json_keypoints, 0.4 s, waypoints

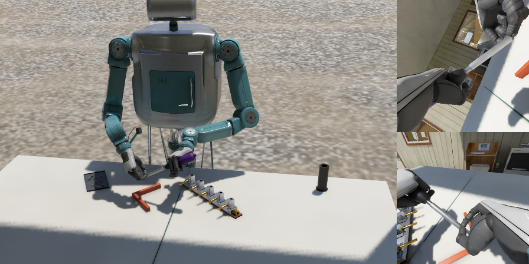R 437 -51 853, -19 61 -77, 98 5 -20, 0, tips 17 41 106, 19 54 107, 6 45 63. L 493 91 890, 70 20 -69, -71 36 -61, 0, tips 35 -63 103, 20 -36 69, 5 -37 68. Base. Camera 2022 437 1841, -89 -15 -43, -16 99 -2
{"right": {"points": [459.4, -124.7, 945.1, 427.2, -51.4, 855.1, 446.8, -50.5, 851.1], "thumb": [17.2, 41.3, 105.6], "index": [19.2, 54.2, 107.4], "middle": [6.4, 45.0, 62.6]}, "left": {"points": [408.9, 66.8, 972.2, 485.7, 94.7, 883.7, 499.8, 87.6, 895.9], "thumb": [35.4, -63.1, 103.3], "index": [20.1, -36.4, 69.2], "middle": [5.3, -36.8, 67.6]}, "base": [0.0, 0.0, 0.000]}

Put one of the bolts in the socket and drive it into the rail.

{"right": {"points": [459.0, -124.6, 945.7, 427.0, -51.0, 855.9, 446.6, -50.0, 852.0], "thumb": [20.3, 55.9, 96.6], "index": [21.8, 40.2, 97.2], "middle": [6.4, 44.8, 63.3]}, "left": {"points": [407.2, 62.4, 970.8, 483.8, 91.3, 882.4, 497.9, 84.1, 894.6], "thumb": [34.4, -65.6, 102.0], "index": [22.6, -44.4, 57.2], "middle": [7.3, -46.8, 57.5]}}
